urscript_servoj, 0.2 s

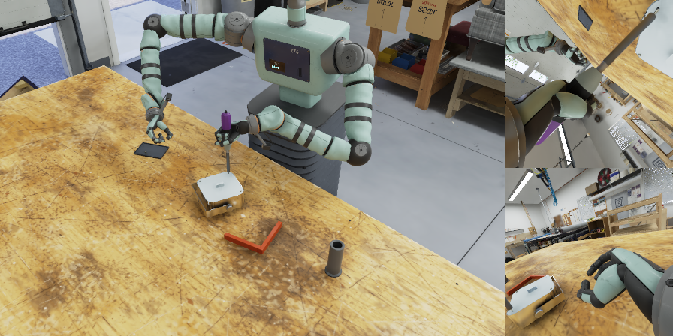R joints 77 79 -110 103 65 35 65, 514 -224 139, 8 89 -45, 99 -1 14, 4, tips 15 27 90, 15 52 92, 6 36 62. L joints 40 31 -47 122 7 -50 -28, 512 -6 218, 100 -5 -8, 5 100 7, 0, tips 30 -55 85, 17 -30 60, 5 -29 59. Torso joints 229. Base. Camera 1424 748 1026, -65 -45 -61, -56 83 0
servoj([1.3506, 1.3851, -1.9120, 1.7940, 1.1320, 0.6178, 1.1338]) # right
rq_move(242) # right
set_thumb([0.015, 0.027, 0.090]) # right
set_index([0.015, 0.052, 0.092]) # right
set_middle([0.006, 0.036, 0.062]) # right
servoj([0.6945, 0.5489, -0.8285, 2.1298, 0.1185, -0.8701, -0.4912]) # left
rq_move(255) # left
set_thumb([0.030, -0.055, 0.085]) # left
set_index([0.017, -0.030, 0.060]) # left
set_middle([0.005, -0.029, 0.059]) # left
set_torso([0.229])
set_base([0.000, 0.000, 0.0000])

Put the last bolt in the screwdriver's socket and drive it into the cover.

rq_move(243) # right
set_index([0.015, 0.051, 0.091]) # right
set_middle([0.006, 0.036, 0.063]) # right
servoj([0.6959, 0.5470, -0.8297, 2.1302, 0.1245, -0.8764, -0.4901]) # left
set_thumb([0.028, -0.063, 0.080]) # left
set_index([0.018, -0.039, 0.043]) # left
set_middle([0.005, -0.038, 0.049]) # left
